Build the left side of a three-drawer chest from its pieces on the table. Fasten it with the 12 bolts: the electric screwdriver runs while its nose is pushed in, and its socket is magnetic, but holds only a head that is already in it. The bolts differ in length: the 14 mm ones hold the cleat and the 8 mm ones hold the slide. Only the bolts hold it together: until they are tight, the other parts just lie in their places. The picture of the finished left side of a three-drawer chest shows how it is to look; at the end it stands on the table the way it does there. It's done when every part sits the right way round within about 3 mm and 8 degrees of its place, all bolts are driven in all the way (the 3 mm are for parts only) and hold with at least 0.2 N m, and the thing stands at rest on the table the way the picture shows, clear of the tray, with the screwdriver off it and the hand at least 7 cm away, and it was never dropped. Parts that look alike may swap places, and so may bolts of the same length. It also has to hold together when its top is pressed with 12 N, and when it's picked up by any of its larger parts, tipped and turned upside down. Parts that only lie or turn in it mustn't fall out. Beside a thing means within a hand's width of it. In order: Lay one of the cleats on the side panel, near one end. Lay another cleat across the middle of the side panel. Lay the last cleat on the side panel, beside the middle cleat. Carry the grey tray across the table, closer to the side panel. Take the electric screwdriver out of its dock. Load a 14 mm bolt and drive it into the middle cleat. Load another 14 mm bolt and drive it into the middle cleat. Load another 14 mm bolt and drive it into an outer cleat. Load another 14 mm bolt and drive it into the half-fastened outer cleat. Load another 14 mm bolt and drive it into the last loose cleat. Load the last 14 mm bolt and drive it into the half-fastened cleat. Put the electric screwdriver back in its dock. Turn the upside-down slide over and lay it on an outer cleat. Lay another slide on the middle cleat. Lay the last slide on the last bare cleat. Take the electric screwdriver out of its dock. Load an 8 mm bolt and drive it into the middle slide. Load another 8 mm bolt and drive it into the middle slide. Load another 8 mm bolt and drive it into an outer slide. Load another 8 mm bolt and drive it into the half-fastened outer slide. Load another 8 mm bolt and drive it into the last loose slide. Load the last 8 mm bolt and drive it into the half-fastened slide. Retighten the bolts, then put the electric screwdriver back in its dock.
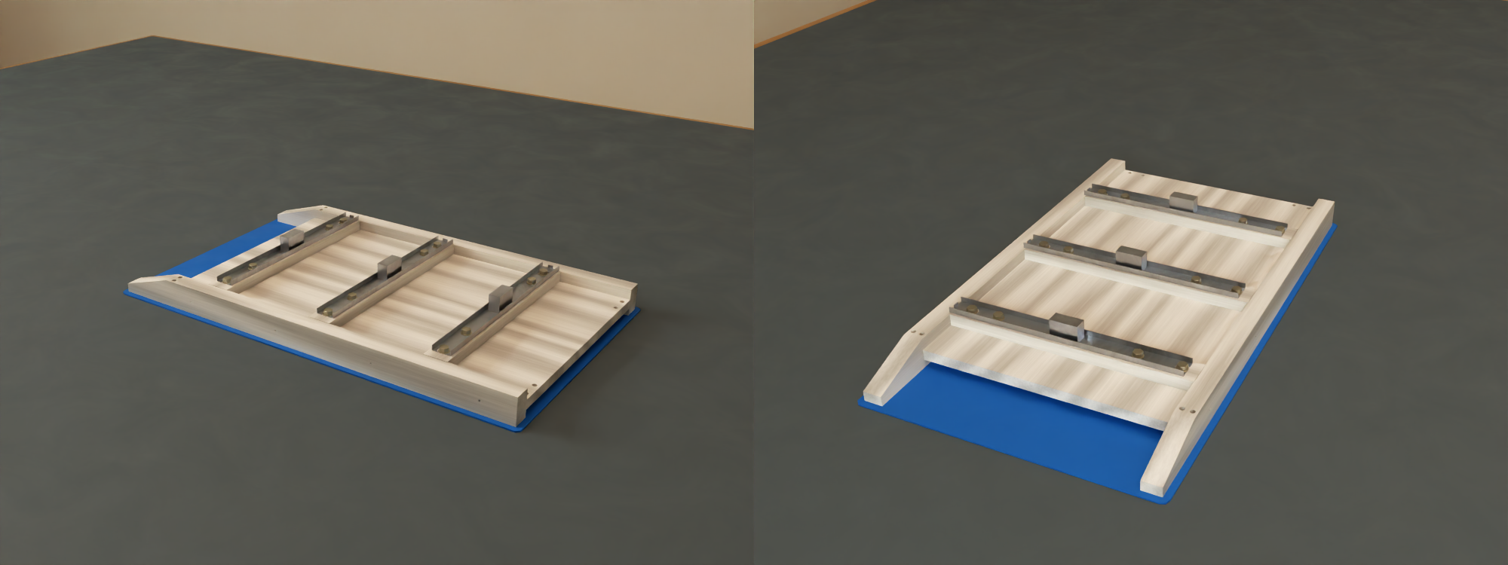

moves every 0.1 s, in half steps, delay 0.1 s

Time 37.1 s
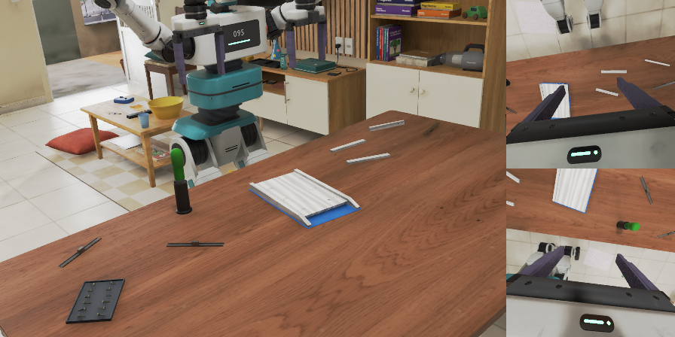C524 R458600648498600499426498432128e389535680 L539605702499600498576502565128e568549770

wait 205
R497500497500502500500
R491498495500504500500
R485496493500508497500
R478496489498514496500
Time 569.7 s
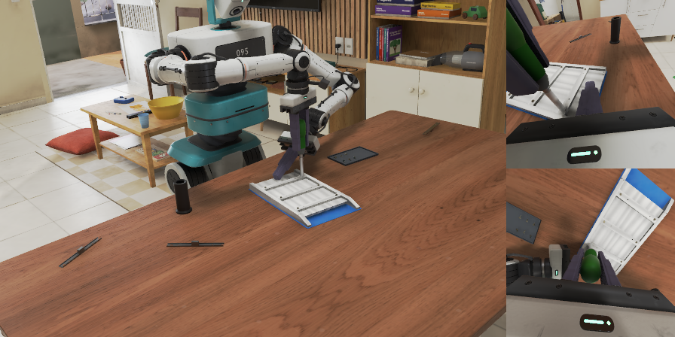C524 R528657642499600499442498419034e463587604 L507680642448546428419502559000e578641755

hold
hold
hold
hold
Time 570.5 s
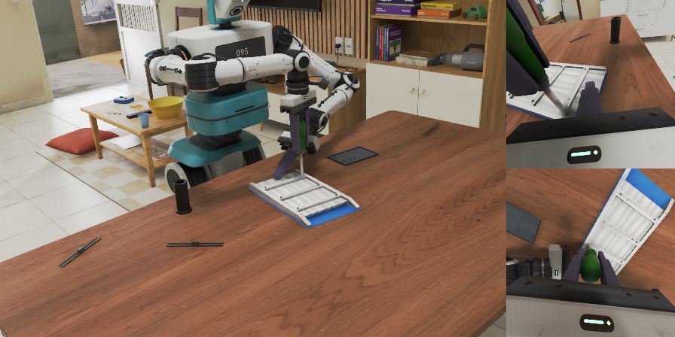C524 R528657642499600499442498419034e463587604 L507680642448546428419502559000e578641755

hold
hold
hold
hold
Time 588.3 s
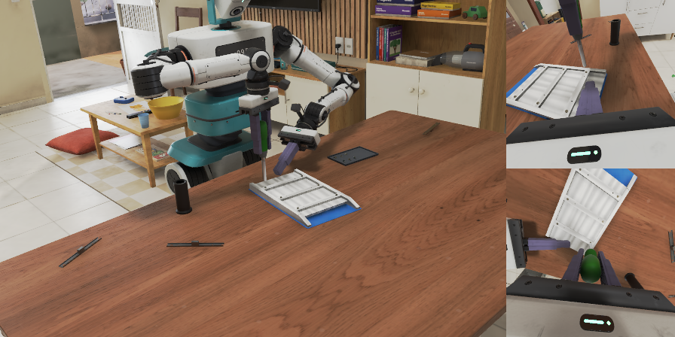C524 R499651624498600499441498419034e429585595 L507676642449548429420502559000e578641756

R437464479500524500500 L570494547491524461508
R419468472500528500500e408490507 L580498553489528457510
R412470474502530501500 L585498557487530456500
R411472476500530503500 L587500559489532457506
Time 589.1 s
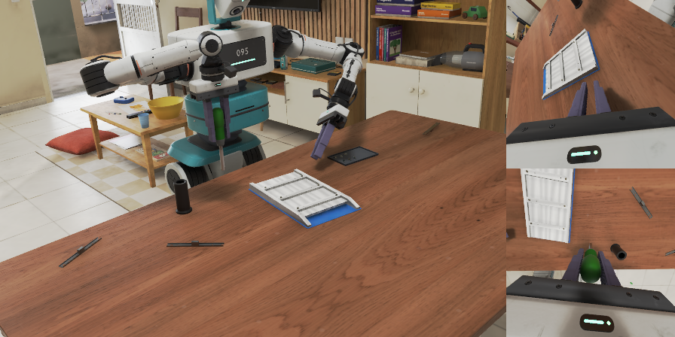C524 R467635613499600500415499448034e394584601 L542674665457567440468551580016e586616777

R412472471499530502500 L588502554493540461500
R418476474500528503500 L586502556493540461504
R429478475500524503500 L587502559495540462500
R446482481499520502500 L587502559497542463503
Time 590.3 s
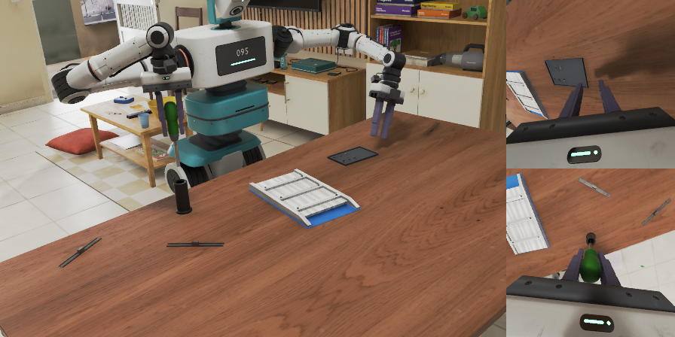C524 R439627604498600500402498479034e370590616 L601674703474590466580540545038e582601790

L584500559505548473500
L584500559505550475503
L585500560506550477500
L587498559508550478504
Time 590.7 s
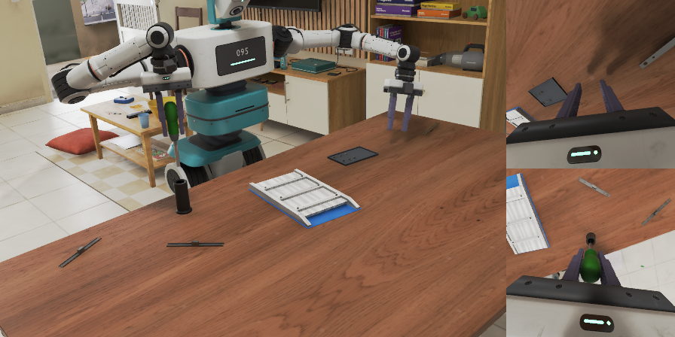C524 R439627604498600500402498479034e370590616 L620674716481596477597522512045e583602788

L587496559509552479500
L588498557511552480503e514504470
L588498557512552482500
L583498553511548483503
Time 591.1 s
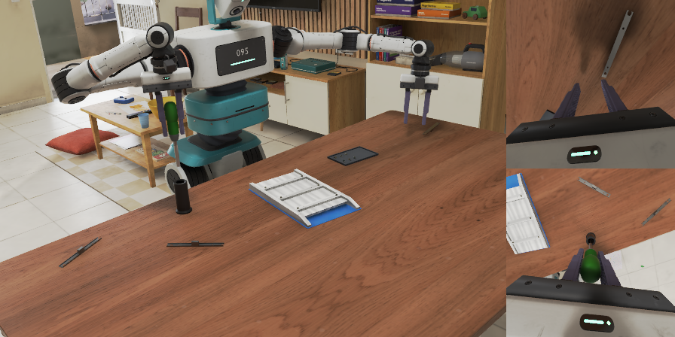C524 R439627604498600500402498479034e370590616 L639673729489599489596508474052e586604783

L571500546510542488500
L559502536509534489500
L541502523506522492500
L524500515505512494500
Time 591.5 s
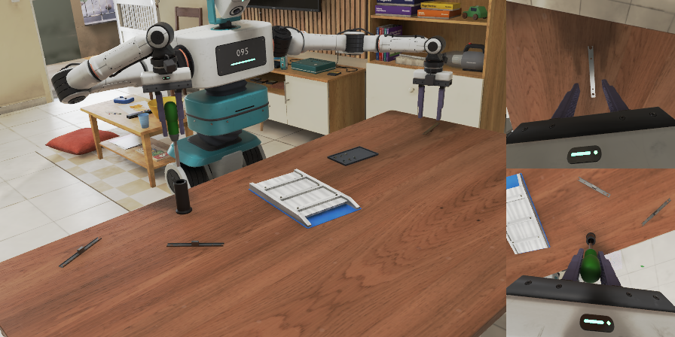C524 R439627604498600500402498479034e370590616 L654673739495600499584503445055e589605775

L511500506
hold
L501500498500500500500
hold
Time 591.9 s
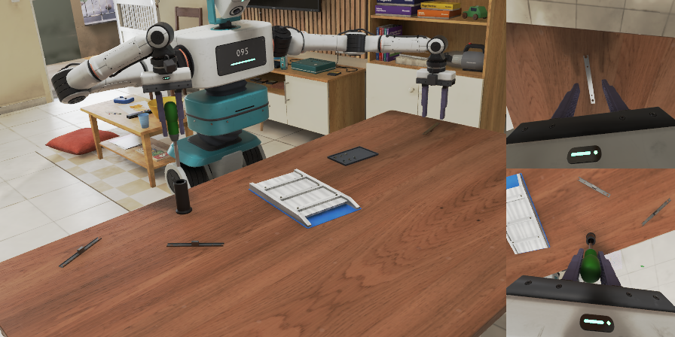C524 R439627604498600500402498479034e370590616 L657673741498600501581502441055e589605773

hold
hold
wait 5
R500506500
R499516502
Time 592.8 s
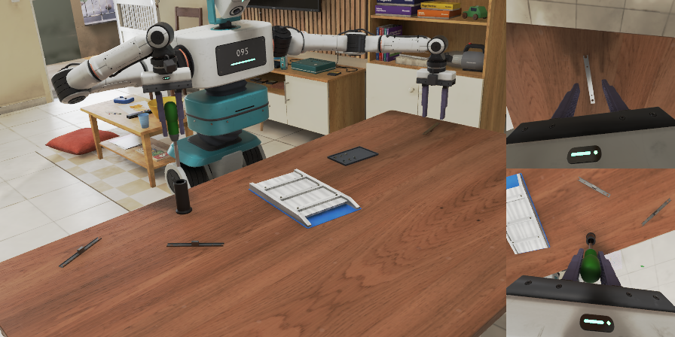C524 R439627604498600500402498479034e370590616 L657673741497600501581503441055e590605773

R499530502500502500500
R500542500
R500550500
R500552500
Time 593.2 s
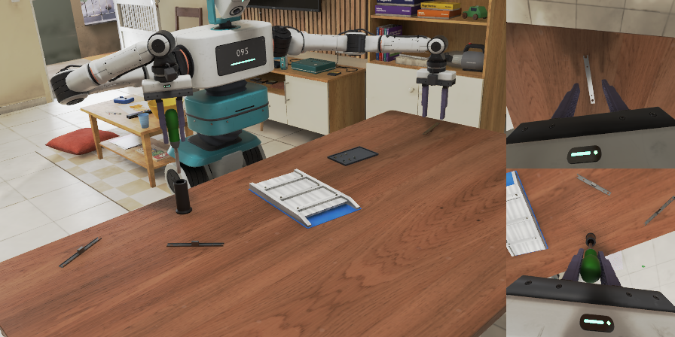C524 R438633604498600500402498480034e368592618 L657673741497600501581503441055e590605773

R500550500
R500550500
R500550500
R500550500
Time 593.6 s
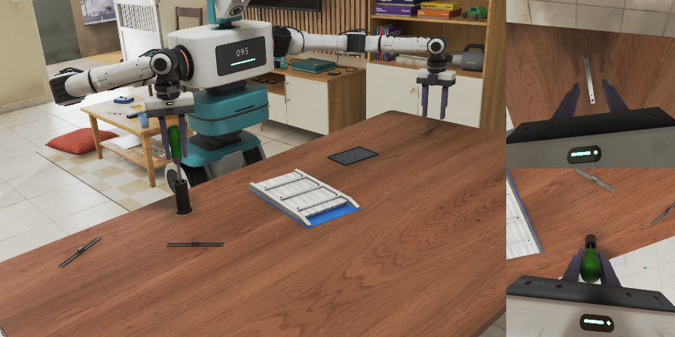C524 R438645604498600500402498480034e366594620 L657673741497600501581503441055e590605773

R500546500
R500542500
R500532500
R499520502
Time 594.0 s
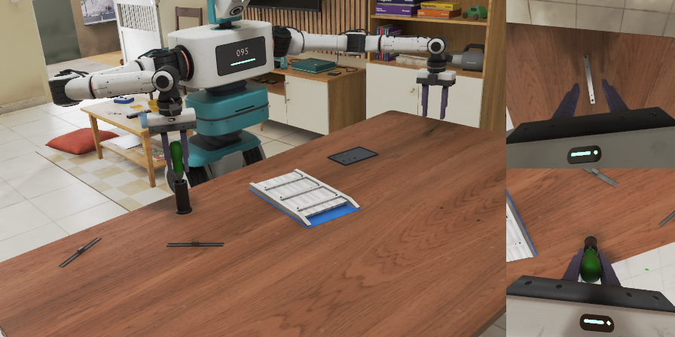C524 R438656604498600500402498479034e365594622 L657673741497600501581503441055e590605773

R499508502
hold
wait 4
R502500501
R502504501
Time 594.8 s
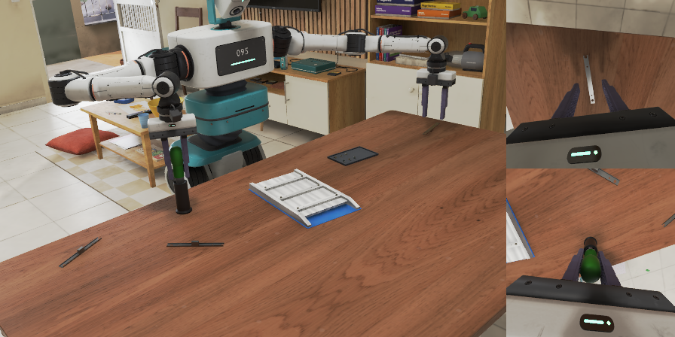C524 R438659604498600500402498479034e364594622 L657673741497600501581503441055e590605773

R500506500
R500506500
R500506500
R500508503
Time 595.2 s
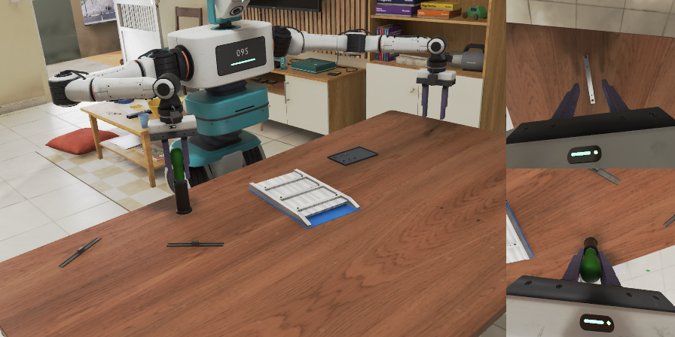C524 R438660604498600500402498479034e365594622 L657673741497600501581503441055e590605773

R500510503
R500498500
hold
hold
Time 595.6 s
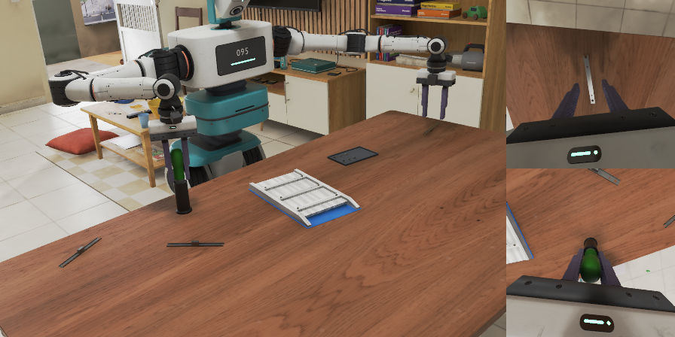C524 R438661604498600500402498479034e365594622 L657673741497600501581503441055e589605773

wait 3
R500498503500500500527
R500500503
hold
hold
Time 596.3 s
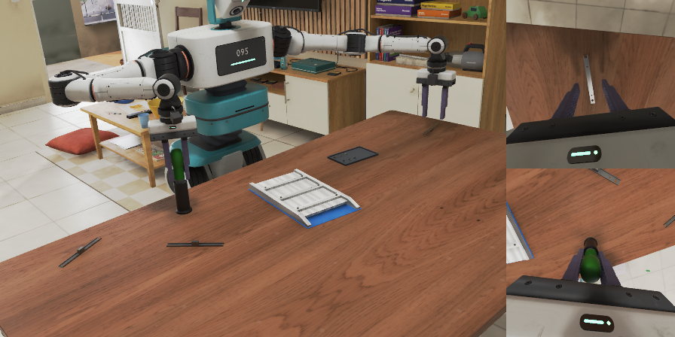C524 R438661604498600500402498479034e365594622 L657673741497600501581503441055e590605773

hold
hold
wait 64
L500500500500500500494
R500492500 L502506504
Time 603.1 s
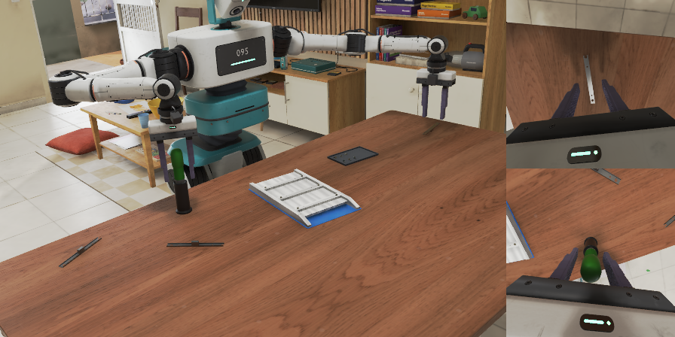C524 R438661605498600500402498479061e365594622 L657673741497600501581503441055e590605773

R500480500 L507514511500500500479
R500462500 L509526520
R502444501 L513534529500500500478
R502424501 L512536526
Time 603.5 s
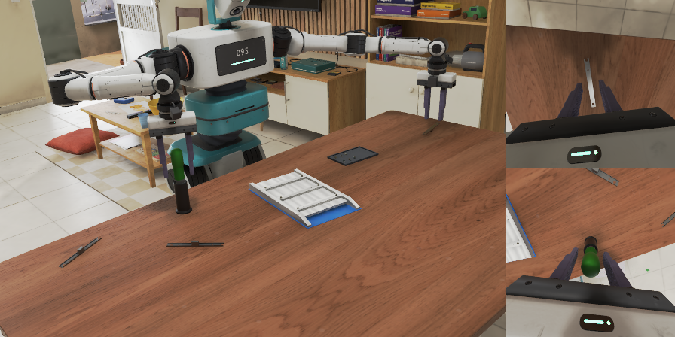C524 R438656605498600500402499479061e365594622 L659676743497600501581503441034e590606772

R501410498 L509532515
R498414499 L505524507
R498426499 L503520503
R500448500 L500514500
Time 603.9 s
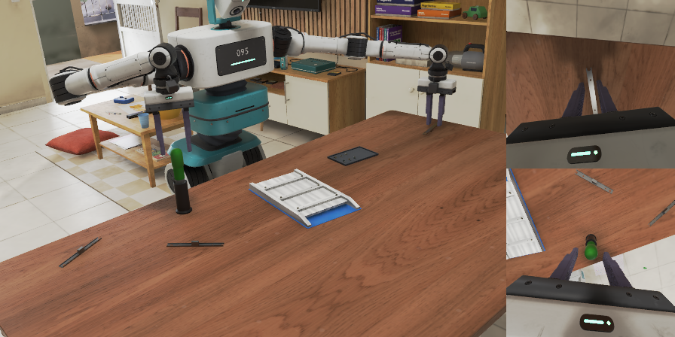C524 R439640604499600500402499480061e367593619 L660682747497600501581503441030e590609770

R502468501
R502484501
hold
hold
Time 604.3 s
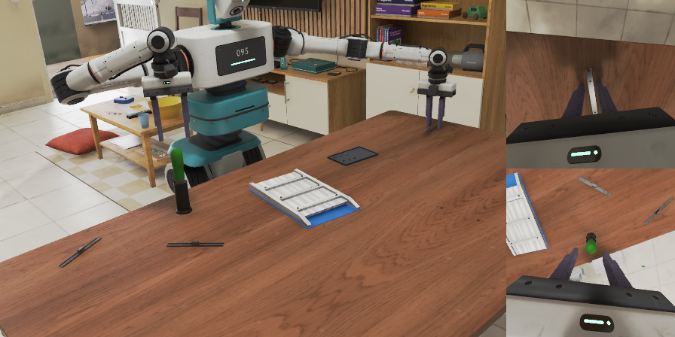C524 R439630605499600500402499480061e370591617 L661684747497600501581503441030e590609770

hold
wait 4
L502500501500500500470
hold
hold
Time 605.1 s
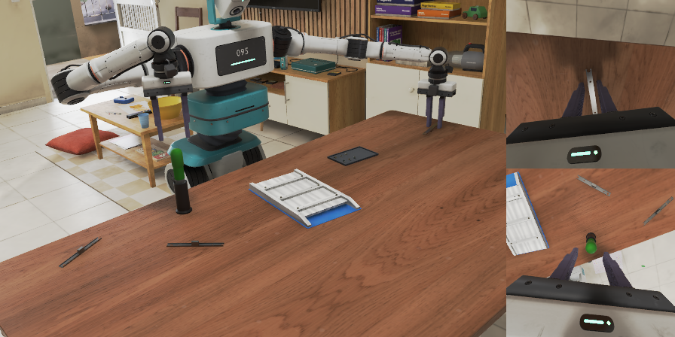C524 R439630605498600500402498480061e370591616 L661684748497600501581503441030e590609770

hold
hold
hold
hold
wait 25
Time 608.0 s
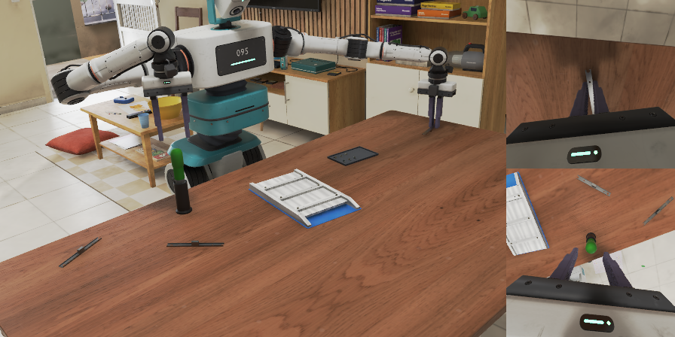C524 R439630605498600500402498480061e370591616 L661684747497600501581503441012e590609770

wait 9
R500496500 L500496500
R500486500 L500488500
R504476501504502495503 L498472499
R516464506512510489500 L495450496500498500500
R529464511518518481495 L482438488496490505500
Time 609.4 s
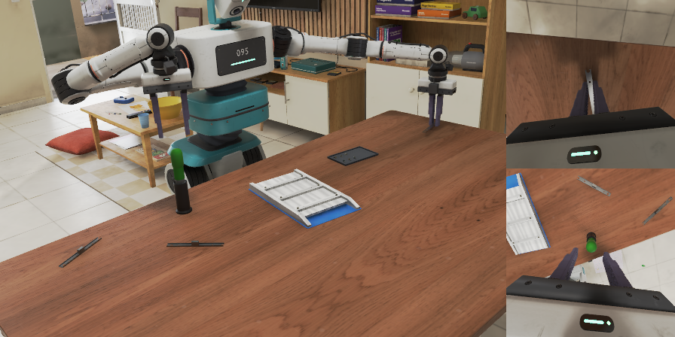C524 R439628605499600501402499480061e370591616 L661682747497600501581503441012e590608771

R543478517527524473500 L457442467490472512500
R552492519535530470489 L433452450488460518500
R553496521540532471500 L419464441488454524500
R555494522543532470497 L416470436489450529500
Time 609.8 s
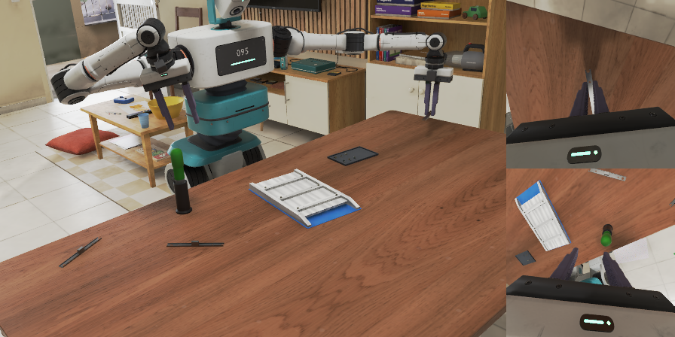C524 R447622608519596519402520500053e369591617 L652669741491599494590505457012e588605777

R555492522544530472500 L414474434489450532500
R555492522546528473496 L414472434492450532500e493490521
R552492522547526474500 L414470434493452533500
R550490521549524475497 L415468433495452535500
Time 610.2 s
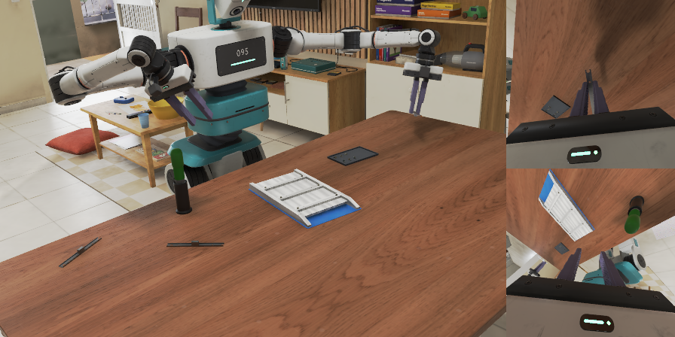C524 R458621612542582539410533527046e366594620 L636664729477596482597521487012e587603781

R552488519551522480500 L415468433496452536500
R550490518552518481497 L415468433498454537500
R550488515553516479500 L414468434501456540500
R550486515555514481496 L417468434501458543500
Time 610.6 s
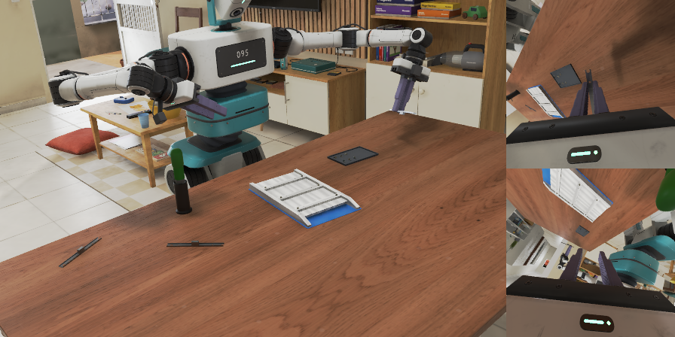C524 R471620618564550558424530558040e365595622 L615656713462586468585547524012e585602785

R550486515555512483500 L419468435503458544500
R557490516552508484500e526498472 L419466435506460544500
R572502520546504486500 L417466437507462545500
R582518523535502490500e555508449 L420466437509464546500
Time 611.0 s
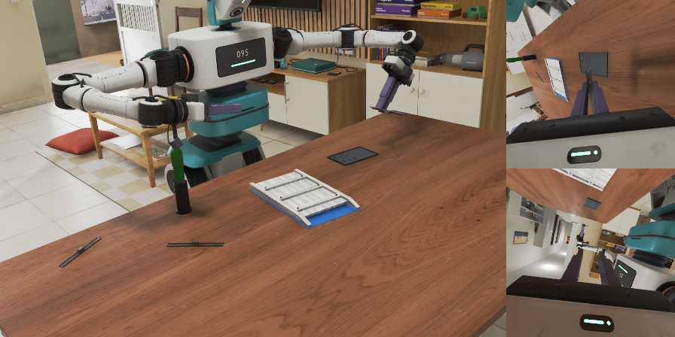C524 R482617622574514566433512573036e368595618 L597649699449574456555567549012e584602786

R585530526518502494500 L422466438510466547500e500510497
R584534528504502498503e564514454 L420466437510468547500
R585534529 L421466435512470549500
R581526531 L424462435513472550500
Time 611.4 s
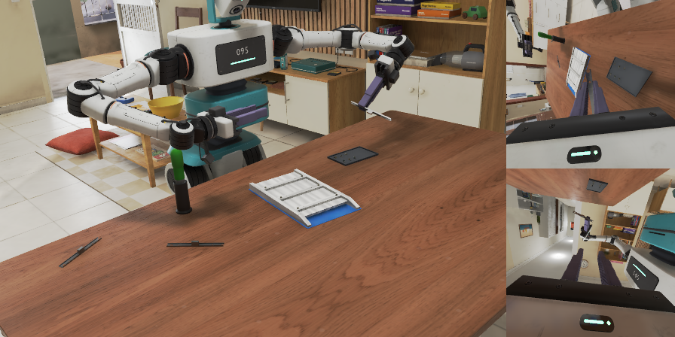C524 R501623628575499566434503575036e382598607 L579641686438558447515575565012e584603786

R567520535499500502495 L423466433515474551500
R550510534 L420468434516476552500
R532504524 L421466435518478551500
R516502516500502500505 L423464436518480551500e509518471
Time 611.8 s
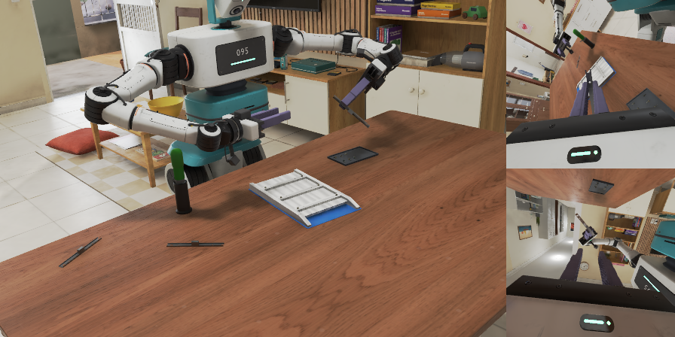C524 R515627634575500567433502575039e394602600 L564635673431542441479566572012e586607782

L423464436518484554500
R502500501 L424464435518486554500
L426466436519488552500
R500500500 L428466440519492549500e498556452
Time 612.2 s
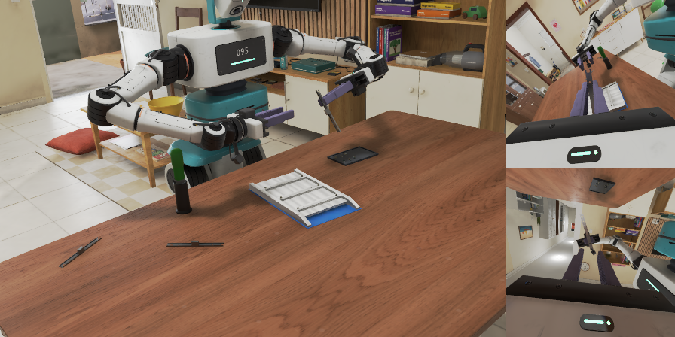C524 R518628637575499566434502575034e396603600 L544626657426520436445536575012e588613774

Re501492498 L436468449517494545500e490566453
L449474461513496537500e488556461
L468484473508498525500
L482492485504498514500e493522484
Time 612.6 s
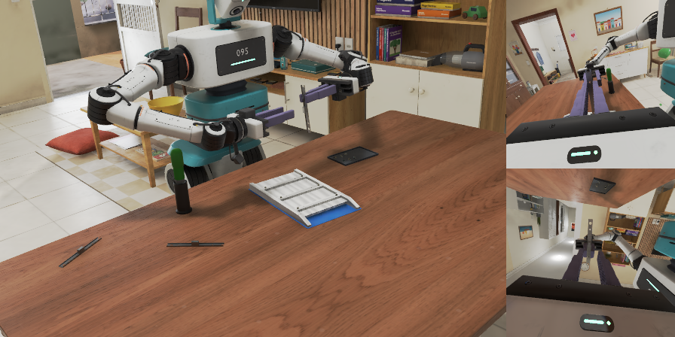C524 R518628637575500566434503575034e396602600 L531620647425505434435508575012e586624764

L491496495
hold
hold
L501502498
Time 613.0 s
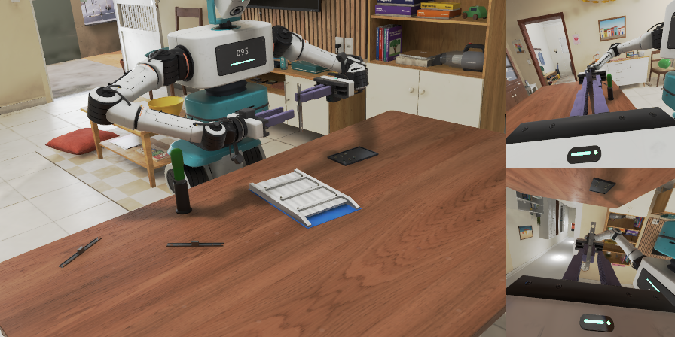C524 R518628637575500566434503575034e396602600 L527618644425501434434500575012e585627762

hold
hold
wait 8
R502500501500500500503
R509500505
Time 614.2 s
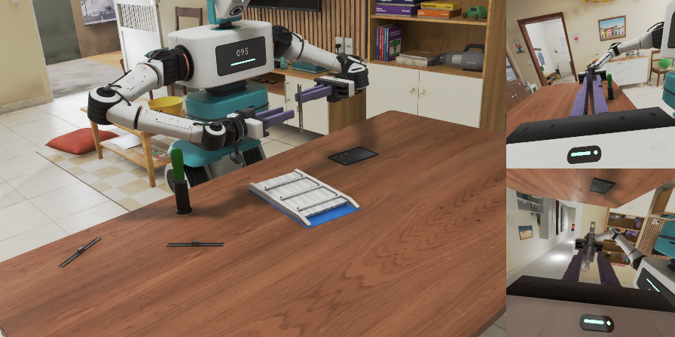C524 R518628637575500566434503575034e396602600 L528618644425501434434500575012e585627762

R517502511498500499495
R526502519
R529500521500500500491
R526500519
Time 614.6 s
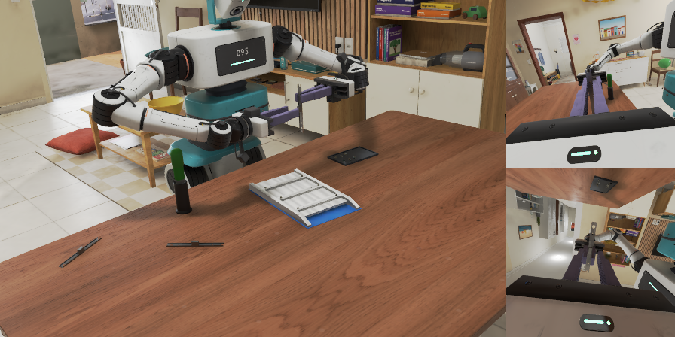C524 R523628640575500566434503575028e399603599 L528618644425501434434500575012e585627762

R520500517
R515500513
R511500509
hold
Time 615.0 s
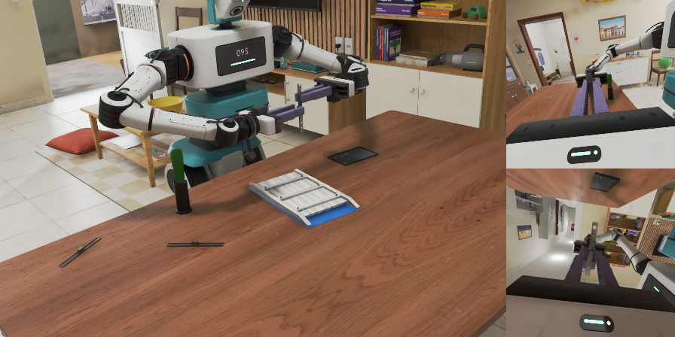C524 R527628643575500566434503575028e403604597 L528618644425501434434500575012e585627762

hold
R500502500500500500472
hold
R500500500
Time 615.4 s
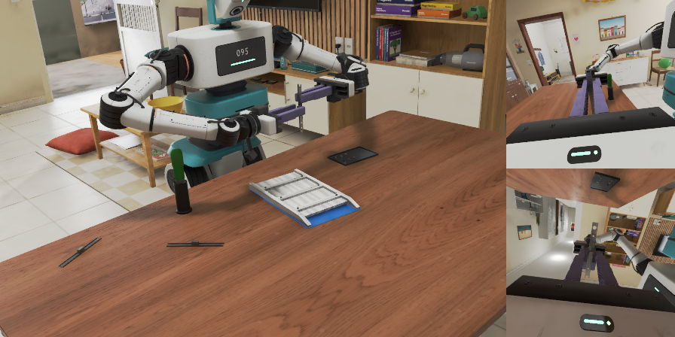C524 R527628644575500566434503575028e404605597 L528618644425501434434500575012e585627762

hold
hold
hold
hold
hold
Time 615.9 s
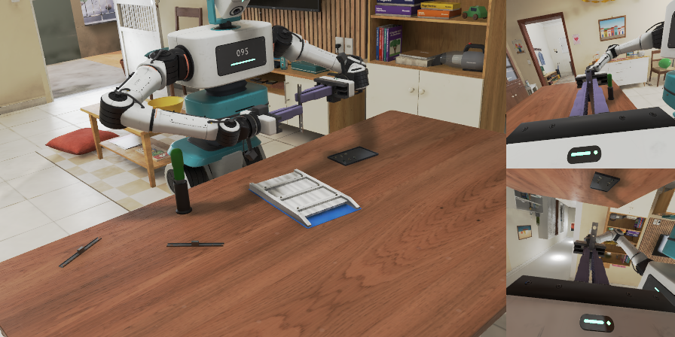C524 R527628644575500566434503575007e404605597 L528618644425501434434500575012e585627762

hold
hold
hold
hold
L500500500500500500518
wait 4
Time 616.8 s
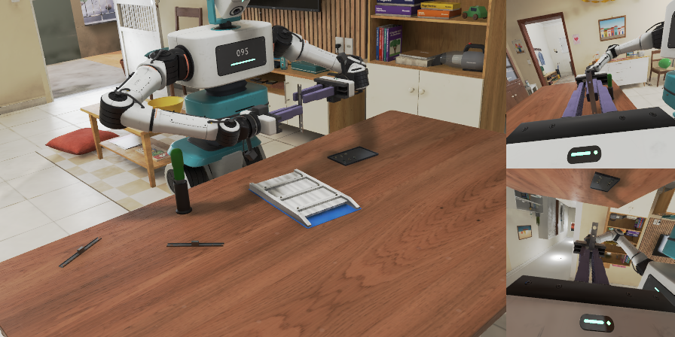C524 R527628644575500566434503575007e404605597 L528618644425501434434500575030e585627762

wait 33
L502500501
L506498505
L515498513e495506512
L530500527e488512524
L545502540501500498500e485510537
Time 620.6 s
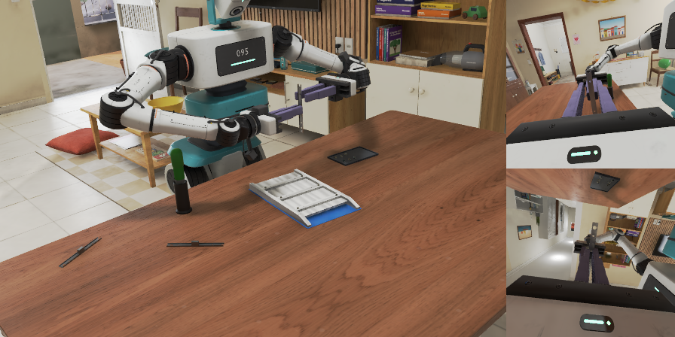C524 R527628644575500566434503575007e404605597 L529618646425501434434500575030e585628763

R502506494496500505500 L557510550500502490500
R505516488493500512500 L564520558502502478500
R508528475485500521500 L561532555505504463500
R511540462478500533500e523434491 L552542550506506448500
